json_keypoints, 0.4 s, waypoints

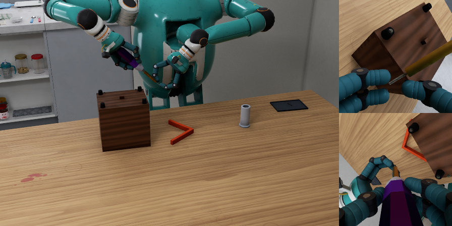R 417 -283 1091, 2 67 -74, -55 -61 -57, 21, tips 0 -19 145, 12 18 146, -12 20 146. L 416 -193 991, 1 -70 -71, -64 -55 53, 12, tips 0 15 130, 12 -13 131, -12 -14 131. Base. Camera 1937 -558 1650, -86 23 -45, 26 96 -1
{"right": {"points": [415.1, -364.1, 1179.8, 428.4, -270.8, 1102.7, 406.1, -295.8, 1079.4], "thumb": [0.0, -18.6, 145.0], "index": [11.5, 18.3, 146.0], "middle": [-11.5, 20.4, 146.4]}, "left": {"points": [415.4, -108.5, 1076.8, 406.3, -201.4, 999.8, 426.6, -184.1, 983.0], "thumb": [0.0, 15.1, 129.8], "index": [11.5, -13.4, 131.2], "middle": [-11.5, -13.9, 130.8]}, "base": [0.0, 0.0, 0.000]}

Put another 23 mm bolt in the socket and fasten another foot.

{"right": {"points": [413.9, -367.2, 1183.3, 423.1, -278.6, 1101.9, 409.1, -294.4, 1087.2], "thumb": [0.0, 6.7, 133.7], "index": [11.5, -3.5, 136.2], "middle": [-11.5, -2.9, 137.2]}, "left": {"points": [415.5, -99.5, 1075.8, 405.8, -192.2, 998.4, 426.6, -174.6, 981.4], "thumb": [0.0, 15.3, 129.9], "index": [11.5, -13.6, 131.1], "middle": [-11.5, -14.2, 130.8]}}
